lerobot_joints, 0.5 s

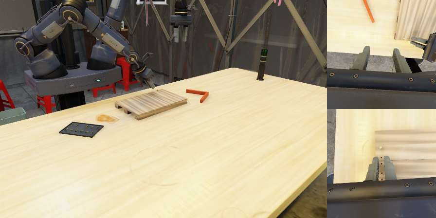R joints -32 73 21 86 -27 17 -32, 356 285 68, -4 56 -83, 100 8 0, 11. L joints 4 12 -25 87 -13 73 -25, 399 451 302, 0 0 -100, 1 -100 0, 48. Torso joints 515. Base. Camera 1380 -455 477, -72 57 -40, 63 78 0
{"right_j1.pos": -31.9, "right_j2.pos": 72.9, "right_j3.pos": 21.0, "right_j4.pos": 86.3, "right_j5.pos": -26.8, "right_j6.pos": 16.9, "right_j7.pos": -31.6, "right_grip.pos": 10, "left_j1.pos": 4.1, "left_j2.pos": 11.7, "left_j3.pos": -25.3, "left_j4.pos": 86.7, "left_j5.pos": -13.0, "left_j6.pos": 73.2, "left_j7.pos": -25.4, "left_grip.pos": 43, "t1.pos": 515.2, "forward.pos": 0.0, "left.pos": 0.0, "turn_left.pos": 0.0}

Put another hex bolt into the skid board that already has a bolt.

{"right_j1.pos": -30.9, "right_j2.pos": 63.9, "right_j3.pos": 15.6, "right_j4.pos": 91.7, "right_j5.pos": -30.7, "right_j6.pos": 36.5, "right_j7.pos": -36.8, "right_grip.pos": 10, "left_j1.pos": 4.1, "left_j2.pos": 11.7, "left_j3.pos": -25.3, "left_j4.pos": 86.6, "left_j5.pos": -13.0, "left_j6.pos": 73.2, "left_j7.pos": -25.4, "left_grip.pos": 43, "t1.pos": 515.2, "forward.pos": 0.0, "left.pos": 0.0, "turn_left.pos": 0.0}
